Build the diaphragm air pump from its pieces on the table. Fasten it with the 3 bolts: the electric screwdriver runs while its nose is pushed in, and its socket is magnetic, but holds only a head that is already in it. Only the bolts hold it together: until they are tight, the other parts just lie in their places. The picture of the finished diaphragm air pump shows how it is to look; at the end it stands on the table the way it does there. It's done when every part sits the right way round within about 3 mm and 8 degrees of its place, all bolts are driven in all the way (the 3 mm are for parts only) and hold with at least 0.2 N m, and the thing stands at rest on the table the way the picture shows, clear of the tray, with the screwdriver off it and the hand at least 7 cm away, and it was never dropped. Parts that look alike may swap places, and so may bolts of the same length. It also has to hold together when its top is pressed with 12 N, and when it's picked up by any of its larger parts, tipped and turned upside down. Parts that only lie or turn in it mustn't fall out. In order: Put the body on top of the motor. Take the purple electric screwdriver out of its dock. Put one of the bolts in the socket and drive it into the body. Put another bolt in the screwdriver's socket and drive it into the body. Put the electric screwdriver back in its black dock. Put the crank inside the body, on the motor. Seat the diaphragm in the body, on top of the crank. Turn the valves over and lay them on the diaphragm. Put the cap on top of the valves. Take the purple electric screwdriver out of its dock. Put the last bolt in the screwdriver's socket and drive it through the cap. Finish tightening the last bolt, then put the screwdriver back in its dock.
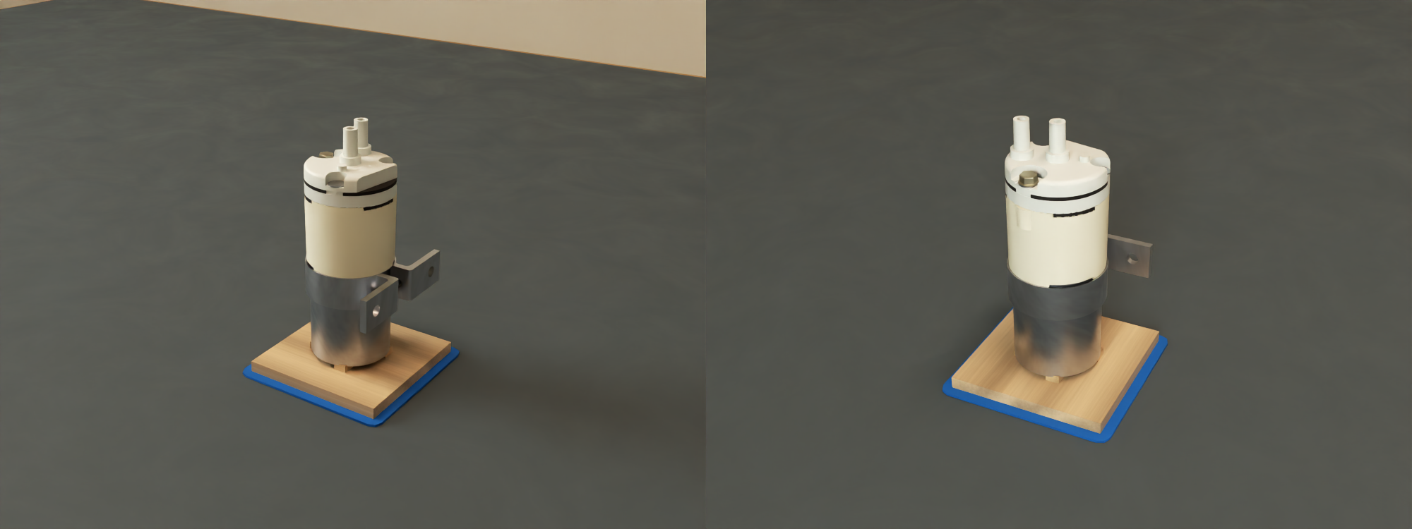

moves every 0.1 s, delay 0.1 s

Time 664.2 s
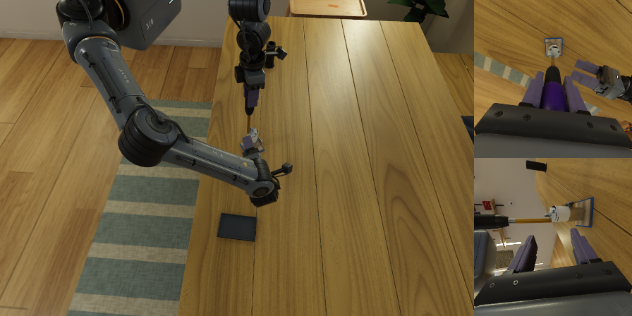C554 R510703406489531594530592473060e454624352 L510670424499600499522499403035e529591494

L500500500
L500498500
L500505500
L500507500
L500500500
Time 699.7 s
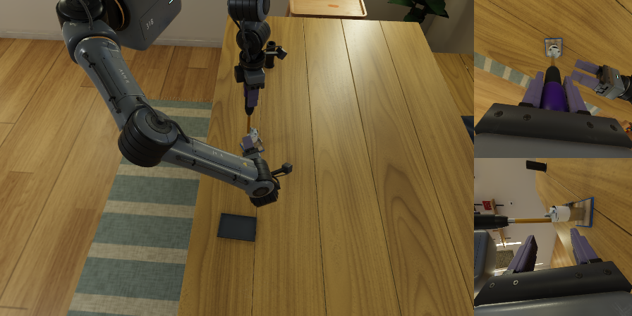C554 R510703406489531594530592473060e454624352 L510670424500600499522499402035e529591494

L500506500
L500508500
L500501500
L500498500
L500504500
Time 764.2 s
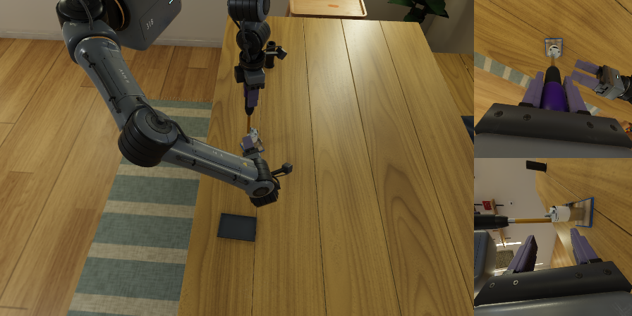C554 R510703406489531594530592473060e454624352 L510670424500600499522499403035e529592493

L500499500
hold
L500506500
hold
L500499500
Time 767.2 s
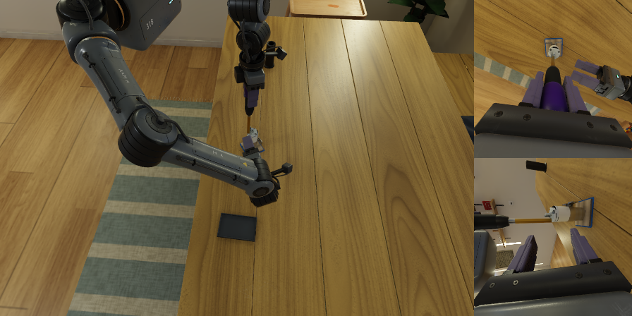C554 R510703406489531594530592473060e454624352 L510671424500600499522499403035e529592493

hold
L500506500
hold
L500499500
hold
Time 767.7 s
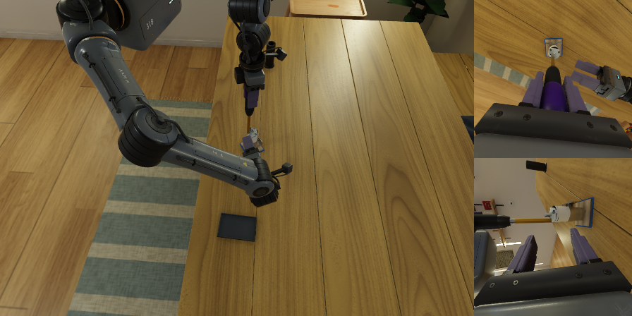C554 R510703406489531594530592473060e454624352 L510671424500600499523500403035e529592493

L500506500
hold
L500499500
hold
L500506500
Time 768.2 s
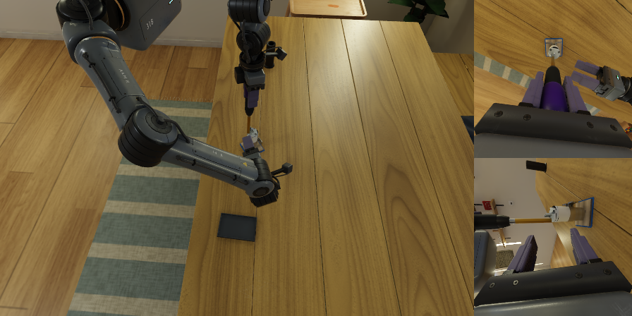C554 R510703406489531594530592473060e454624352 L510671424500600499523500403035e529592493

hold
L500499500
hold
L500506500
hold
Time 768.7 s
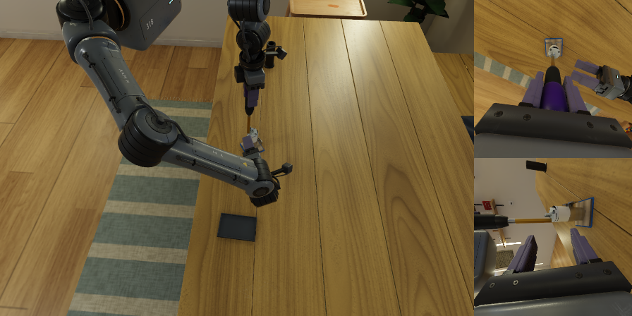C554 R510703406489531594530592473060e454624352 L510670424500600499522499403035e529592493

L500499500
hold
L500506500
hold
L500499500
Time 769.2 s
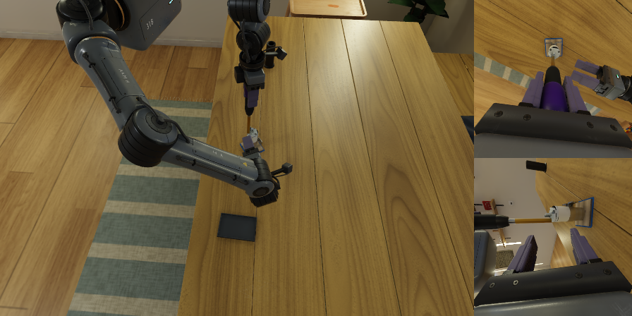C554 R510703406489531594530592473060e454624352 L510671424500600499522499403035e529592493

hold
L500506500
hold
L500499500
hold
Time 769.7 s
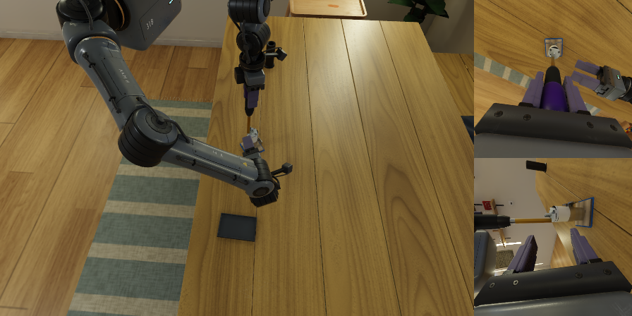C554 R510703406489531594530592473060e454624352 L510671424500600499523500403035e529592493

L500506500
hold
L500499500
hold
L500506500
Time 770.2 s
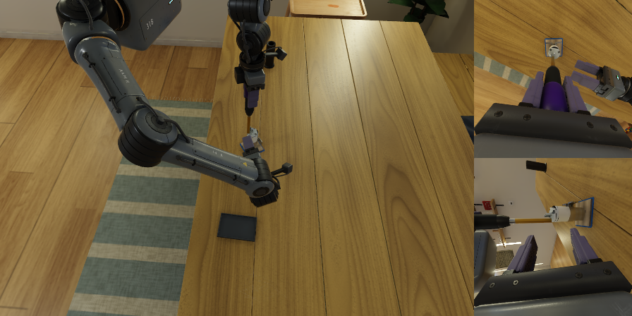C554 R510703406489531594530592473060e454624352 L510671424500600499523500403035e529592493

hold
L500499500
hold
L500506500
hold
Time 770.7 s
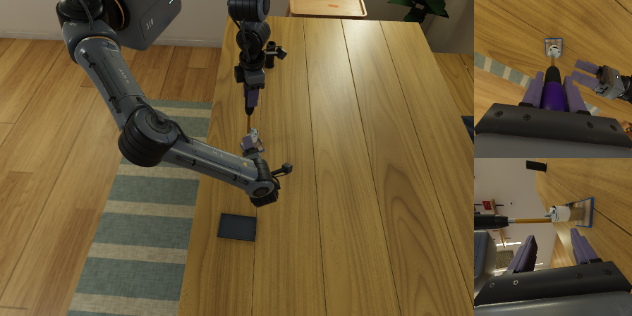C554 R510703406489531594530592473060e454624352 L510670424500600499522499403035e529592493

L500499500
hold
L500506500
hold
L500499500
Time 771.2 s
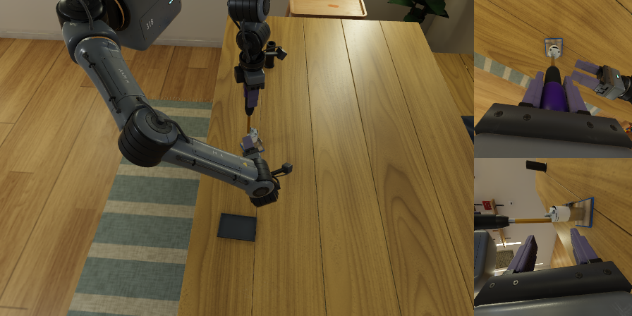C554 R510703406489531594530592473060e454624352 L510671424500600499522499403035e529592493

hold
L500506500
hold
L500499500
hold
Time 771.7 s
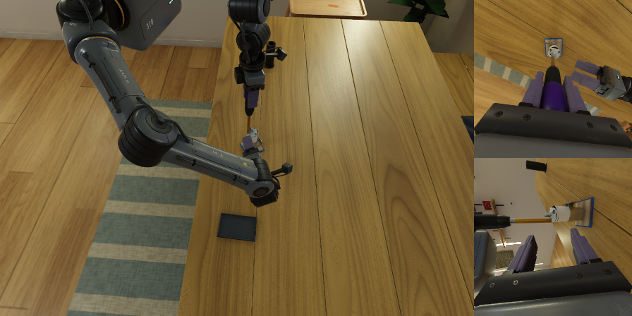C554 R510703406489531594530592473060e454624352 L510671424500600499523500403035e529592493

L500506500
hold
L500499500
hold
L500506500
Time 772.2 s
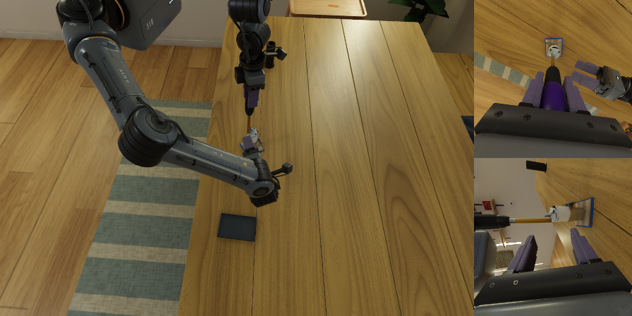C554 R510703406489531594530592473060e454624352 L510671424500600499523500403035e529592493

hold
L500499500
hold
L500506500
hold
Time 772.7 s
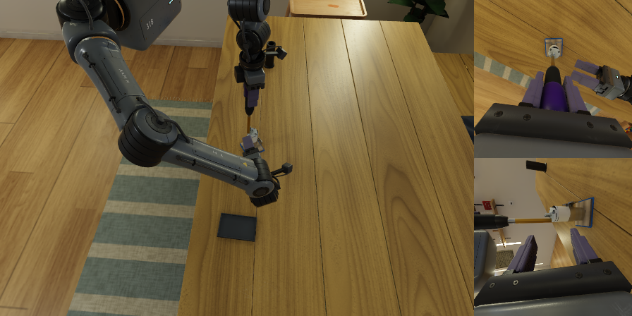C554 R510703406489531594530592473060e454624352 L510670424500600499522499403035e529592493

L500499500
hold
L500506500
hold
L500499500
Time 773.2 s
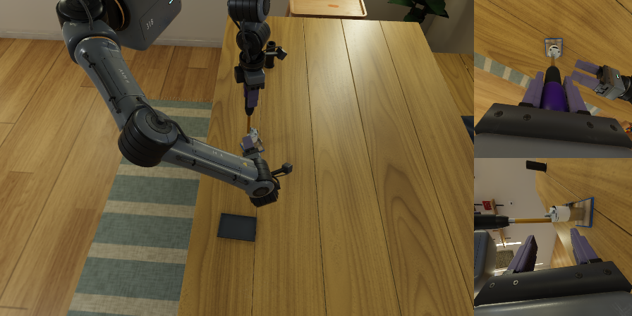C554 R510703406489531594530592473060e454624352 L510671424500600499522499403035e529592493

L500497500
L500499500
hold
hold
hold
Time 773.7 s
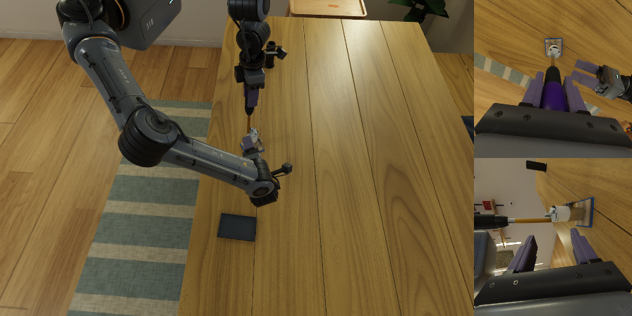C554 R510703406489531595530592473060e454624352 L510670424500600499522499402035e529591494

L500502500
L500507500
L500507500
L500500500
L500499500
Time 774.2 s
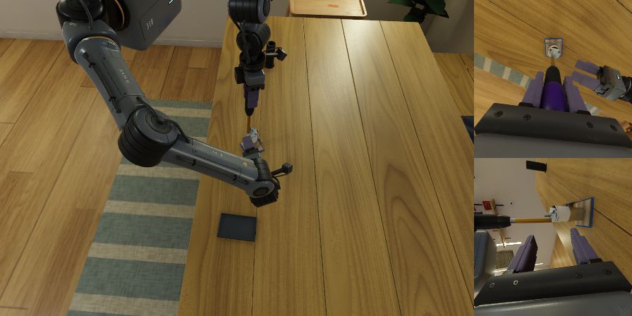C554 R510702406489531594530592473060e454624352 L510671424500600499523499403035e529592494

L500505500
L500507500
L500500500
L500498500
L500505500
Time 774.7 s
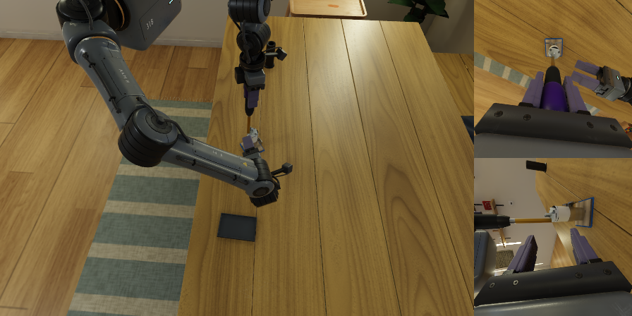C554 R510703406489531594530592473060e454624352 L510671424500600499523499403035e529592493

L500507500
L500500500
hold
L500505500
L500507500
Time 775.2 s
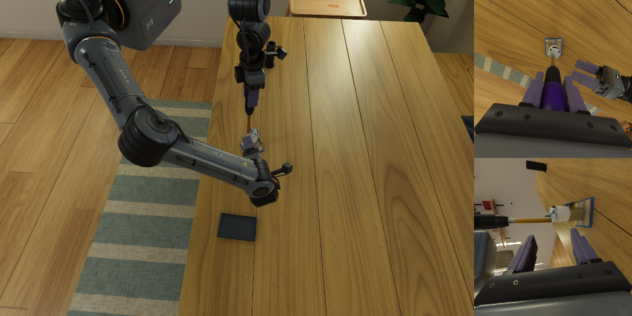C554 R510703406489531594530592473060e454624352 L510671424500600499522499403035e529592493

L500500500
L500498500
L500505500
L500507500
L500500500
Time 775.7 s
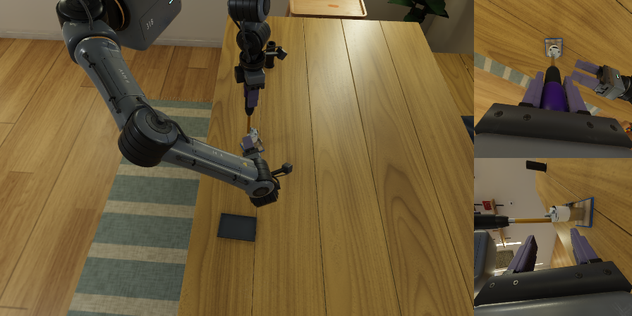C554 R510703406489531594530592473060e454624352 L510671424500600499522499403035e529592493

hold
L500505500
L500507500
L500500500
L500498500
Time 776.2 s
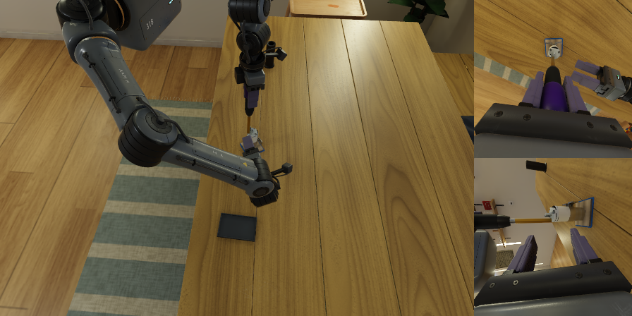C554 R510703406489531594530592473060e454624352 L510671424500600499523500403035e529592493

L500505500
L500507500
L500500500
hold
L500505500
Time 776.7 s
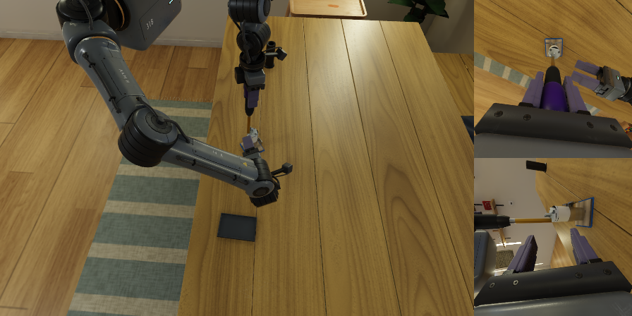C554 R510703406489531594530592473060e454624352 L510671424500600499523500403035e529592493

L500507500
L500500500
L500498500
L500505500
L500507500
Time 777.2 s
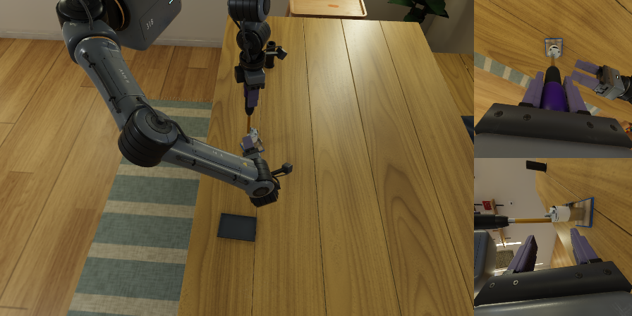C554 R510703406489531594530592473060e454624352 L510670424500600499522499403035e529592493

L500500500
hold
L500505500
L500507500
L500500500
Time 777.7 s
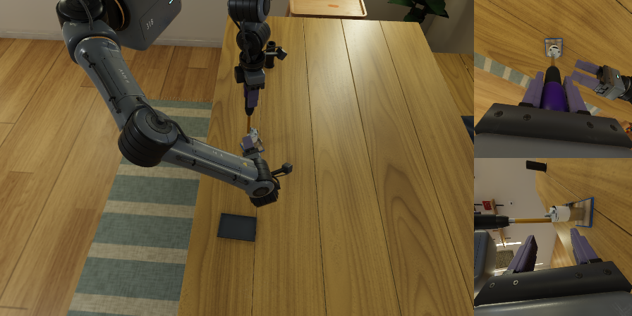C554 R510703406489531594530592473060e454624352 L510671424500600499522499403035e529592493

L500498500
L500505500
L500507500
L500500500
hold
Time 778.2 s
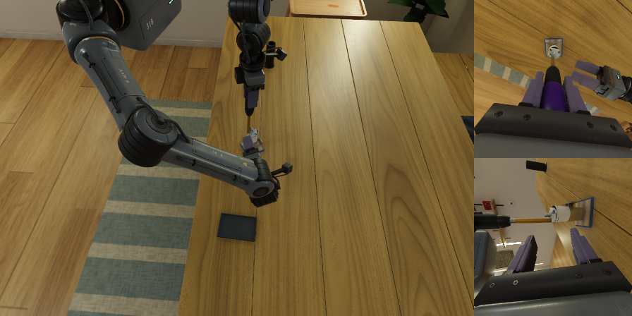C554 R510703406489531594530592473060e454624352 L510671424500600499523500403035e529592493

L500505500
L500507500
L500500500
L500498500
L500505500
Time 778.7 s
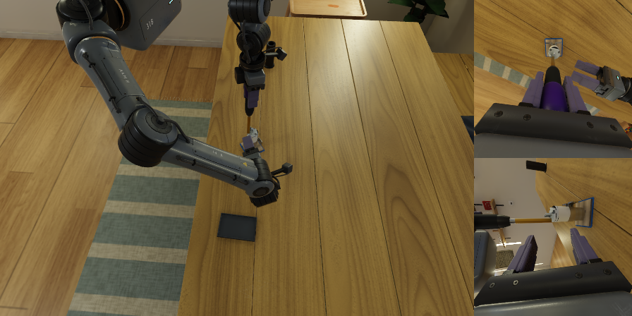C554 R510703406489531594530592473060e454624352 L510671424500600499523500403035e529592493

L500507500
L500500500
hold
L500505500
L500507500
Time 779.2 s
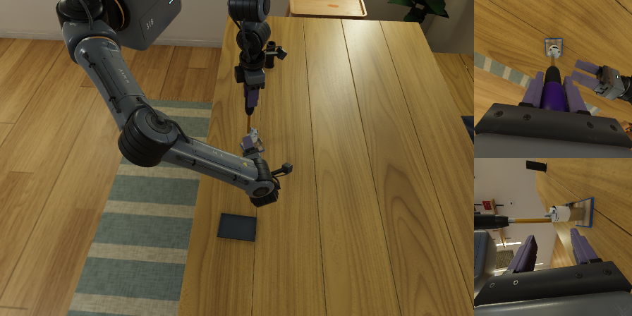C554 R510703406489531594530592473060e454624352 L510670424500600499522499403035e529592493

L500500500
L500498500
L500505500
L500507500
L500500500
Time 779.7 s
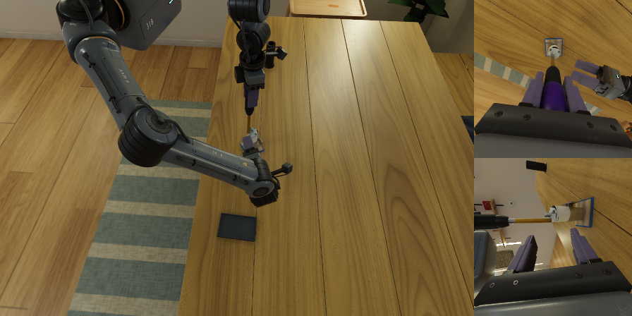C554 R510703406489531594530592473060e454624352 L510671424500600499522499402035e529592493

hold
L500505500
L500507500
L500500500
L500498500
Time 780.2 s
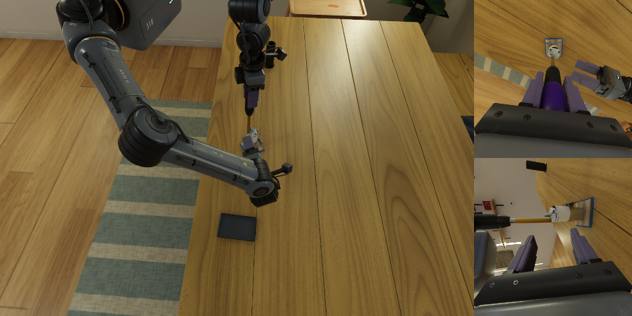C554 R510703406489531594530592473060e454624352 L510671424500600499523500403035e529592493

L500505500
L500507500
L500500500
hold
L500505500
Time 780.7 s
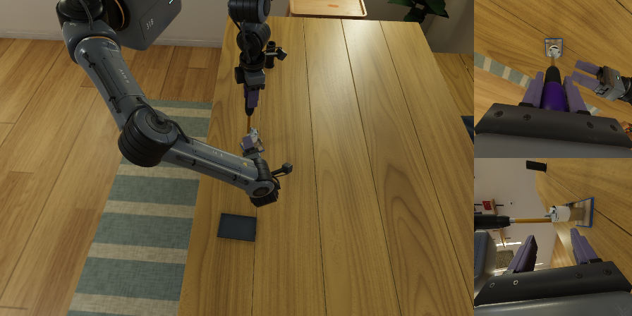C554 R510703406489531594530592473060e454624352 L510671424500600499523500403035e529592493

L500507500
L500500500
L500498500
L500505500
L500507500
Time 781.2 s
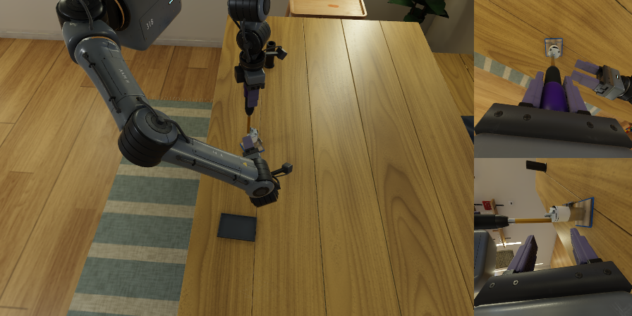C554 R510703406489531594530592473060e454624352 L510670424500600499522499403035e529592493

L500500500
hold
L500505500
L500507500
L500500500
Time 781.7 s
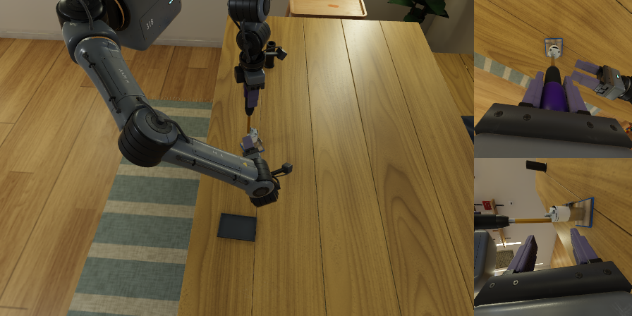C554 R510703406489531594530592473060e454624352 L510671424500600499522499403035e529592493

L500496500
L500498500
hold
hold
hold
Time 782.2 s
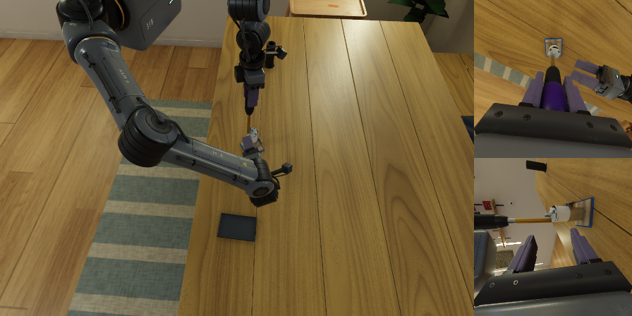C554 R510703406489531595530592473060e454624352 L510670425500600499522499402035e529591494

Le500496501
hold
hold
hold
hold
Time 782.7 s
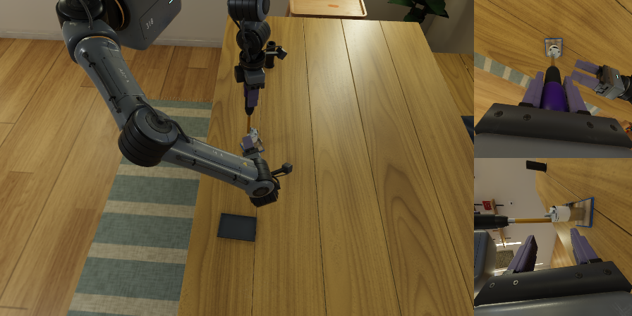C554 R510703406489531595530592473060e454624352 L510670425500600499522499402035e529590494

hold
hold
hold
hold
hold
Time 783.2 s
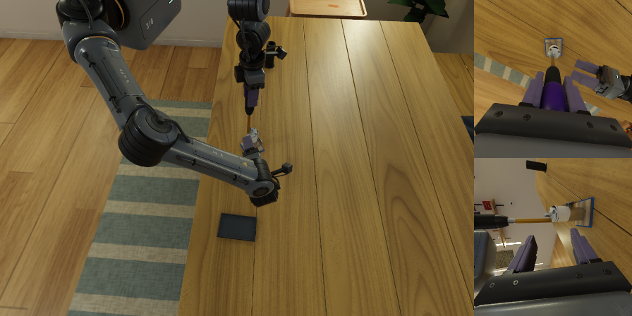C554 R510703406489531595530592473060e454624352 L510670425500600499522499402035e529590494

hold
hold
hold
hold
hold
